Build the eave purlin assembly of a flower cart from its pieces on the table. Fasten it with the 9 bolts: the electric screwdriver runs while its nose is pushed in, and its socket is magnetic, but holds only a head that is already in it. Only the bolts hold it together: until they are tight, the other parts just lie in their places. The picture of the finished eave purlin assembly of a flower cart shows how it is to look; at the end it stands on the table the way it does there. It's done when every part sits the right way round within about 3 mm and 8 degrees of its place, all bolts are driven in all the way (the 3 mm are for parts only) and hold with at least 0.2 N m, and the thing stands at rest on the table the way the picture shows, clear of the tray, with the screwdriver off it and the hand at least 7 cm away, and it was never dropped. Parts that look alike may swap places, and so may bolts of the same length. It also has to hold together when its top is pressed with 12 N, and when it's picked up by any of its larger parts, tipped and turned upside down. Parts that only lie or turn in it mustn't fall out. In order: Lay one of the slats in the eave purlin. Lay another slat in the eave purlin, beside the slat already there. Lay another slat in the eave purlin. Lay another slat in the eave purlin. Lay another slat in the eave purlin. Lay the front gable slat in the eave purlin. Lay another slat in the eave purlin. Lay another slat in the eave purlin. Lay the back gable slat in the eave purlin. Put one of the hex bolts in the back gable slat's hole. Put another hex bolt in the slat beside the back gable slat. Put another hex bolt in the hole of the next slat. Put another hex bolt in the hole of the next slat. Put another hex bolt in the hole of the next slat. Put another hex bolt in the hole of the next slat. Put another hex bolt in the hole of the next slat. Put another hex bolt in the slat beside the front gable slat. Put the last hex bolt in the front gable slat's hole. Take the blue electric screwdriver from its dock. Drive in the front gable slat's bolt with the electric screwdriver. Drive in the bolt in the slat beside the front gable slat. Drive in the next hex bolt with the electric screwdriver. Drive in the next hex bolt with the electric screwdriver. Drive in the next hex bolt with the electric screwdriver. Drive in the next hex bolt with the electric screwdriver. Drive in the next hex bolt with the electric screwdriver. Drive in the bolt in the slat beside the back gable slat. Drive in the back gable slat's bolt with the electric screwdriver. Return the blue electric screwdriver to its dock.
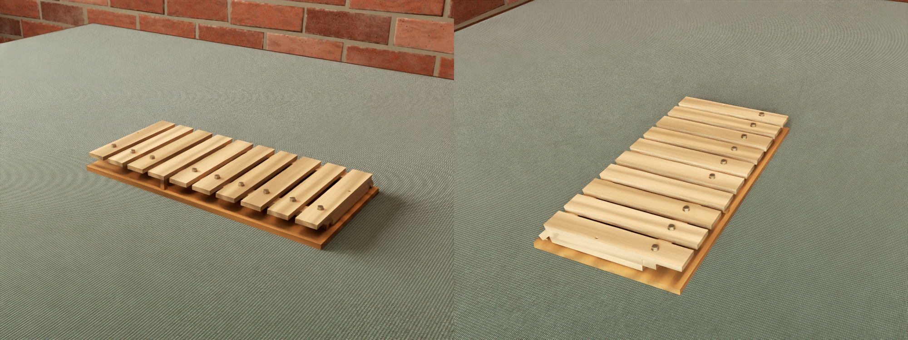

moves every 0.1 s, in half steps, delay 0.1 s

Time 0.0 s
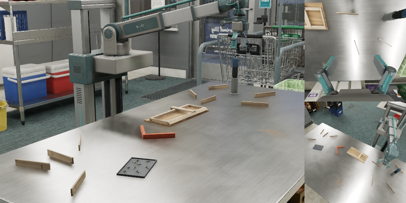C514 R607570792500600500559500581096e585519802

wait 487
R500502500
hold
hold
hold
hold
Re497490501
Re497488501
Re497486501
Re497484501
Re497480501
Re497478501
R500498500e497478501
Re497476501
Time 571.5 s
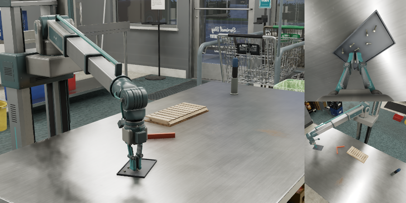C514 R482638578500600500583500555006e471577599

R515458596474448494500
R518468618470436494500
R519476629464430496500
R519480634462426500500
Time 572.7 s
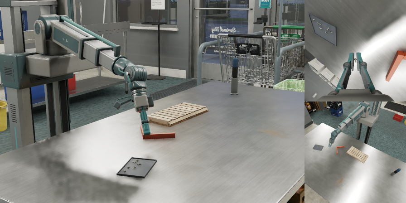C514 R491628637519586453492550586006e464572678

R519492638451438527500
R520492637450442529500
R519496638448444533500
R520498641448446535500
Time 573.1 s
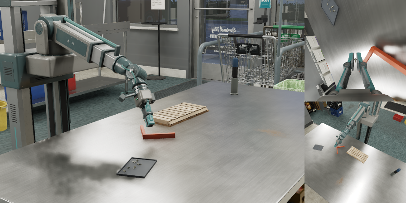C514 R494627660525574438457566561006e462576706

R520498643446448538500
R520498643445452540500
R521496639444456542500
R521496635445458544500
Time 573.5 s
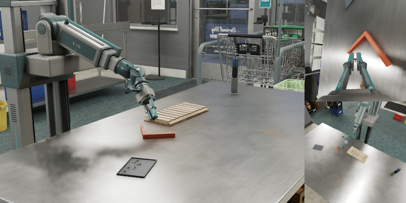C514 R497626683530559425430567524006e460581732

R525498632444460546500
R525502632443464548500
R522504633441468549500
R517504635442472550500
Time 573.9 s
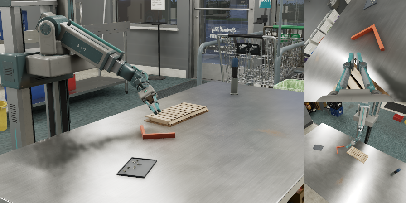C514 R501626704535542416413548488006e460588754

R513508629445476549500
R509512618450482544500
R508518597457486539500
R507520577465490530500
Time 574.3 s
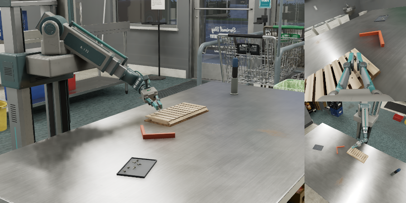C514 R503627725537525411408517466006e461598774

R507518550476494522500
R506516529
R505512513495500506500
hold
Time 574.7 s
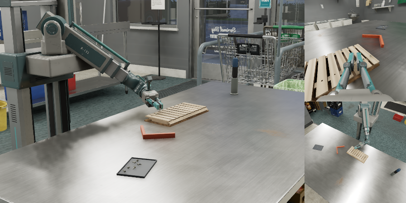C514 R504630734538517409408502461006e463605783

hold
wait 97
R502502501
R503504499
R503506499
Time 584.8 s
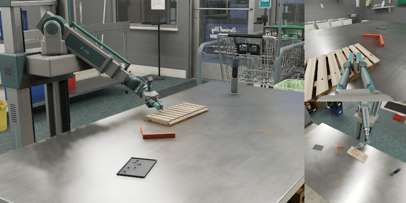C514 R505631734538517409408501462006e463606784

R501506498
R501506498
hold
R500506500
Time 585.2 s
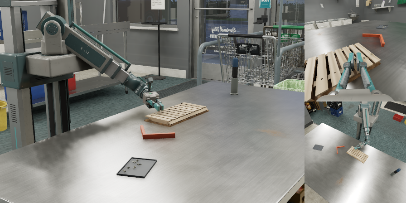C514 R505632734538517409408501462006e464607784

R500506500
R500508500
R500508500
R500508500
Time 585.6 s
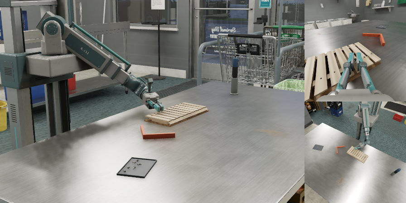C514 R505633734538517409408501462006e464607784

R500508500
R500506500
R500506500
hold
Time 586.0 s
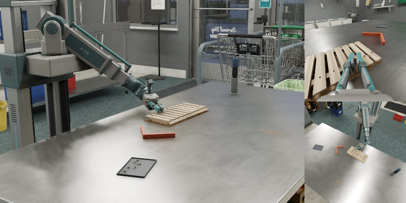C514 R505634734538517409408501462006e464609784

R500502500499500502514
R500500500500500500508
hold
R500500500500500500500
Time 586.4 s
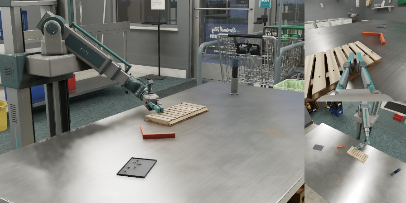C514 R505634734538517409408501462007e464609784

hold
hold
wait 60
R500496500
R499482497501500498500
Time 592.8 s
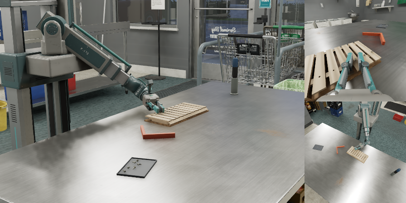C514 R505634734538517409408501462014e464609784

R498468490505502494500
R494460466519506480500
R490460442531510464500
R486468420543514452500
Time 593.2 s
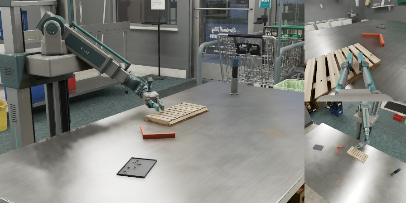C514 R505631732538519409407505463014e463605782

R483476407549518444500
R483484403553522441500
R484488401554526439500
R485490399553530441500
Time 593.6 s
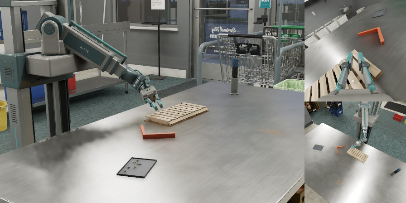C514 R502626718536531412411539477014e461595770

R485490397553534441500
R485490397552536443500
R485492399552538443497
R483492398551540445507
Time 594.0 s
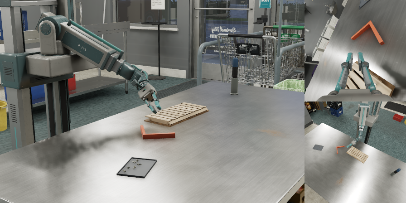C514 R500625702534545417427568507014e460587754

R484492396550544447500
R485492393549546450500
R488492392548548452500
R486494391548550452500
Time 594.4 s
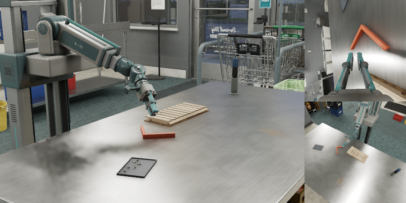C514 R497623685531558425456579543011e459580738

R484496392547552454500
R483496394546556456500
R484498396547558458500
R485500399545560462500
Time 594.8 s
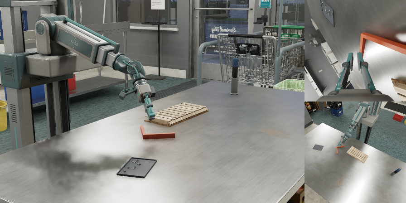C514 R495623668527570434492570571011e460574719

R486502400544562464500
R485502399543564466500
R483504398543566467500
R482502400542566469500
